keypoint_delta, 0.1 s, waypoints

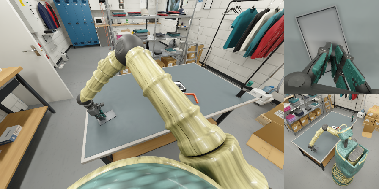R -332 674 460, 26 97 3, 9 0 -100, 11. Base. Head -10 42. Camera 701, 0 67 74, 100 0 0

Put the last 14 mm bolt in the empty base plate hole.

R501501500501500496501500505 B500500500 E495499
